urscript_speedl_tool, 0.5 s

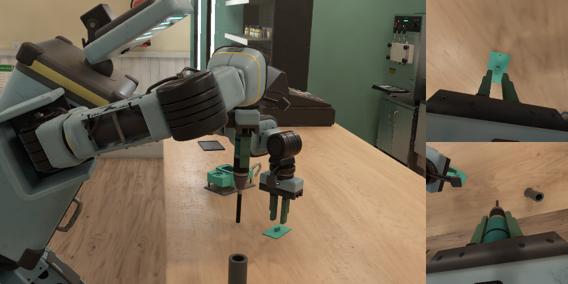R 75 317 1047, 0 100 0, 9 0 -100, 36. L 191 535 1222, -2 100 1, -77 -2 64, 22. Base. Camera 578, 1 26 97, 100 -2 0

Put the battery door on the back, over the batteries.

speedl(in_tool([0.000, 0.000, 0.000, 0.00, 0.00, 0.00]), a=5) # right
rq_move(255) # right
speedl(in_tool([0.001, -0.002, 0.001, 0.01, 0.00, -0.01]), a=5) # left
rq_move(205) # left
set_base([0.000, 0.000, 0.000])
